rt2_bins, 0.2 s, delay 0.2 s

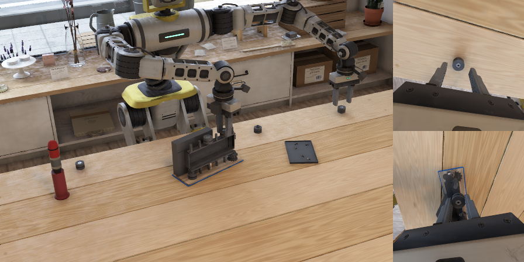R 434 17 889, 0 1 -100, 96 27 0, 29. L 332 605 811, 0 0 -100, -10 -100 0, 52. Base. Camera 1830 -756 1752, -79 38 -47, 45 89 -4

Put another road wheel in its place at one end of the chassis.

0 128 128 127 128 129 106 211 128 128 128 128 128 128 135 128 128 128
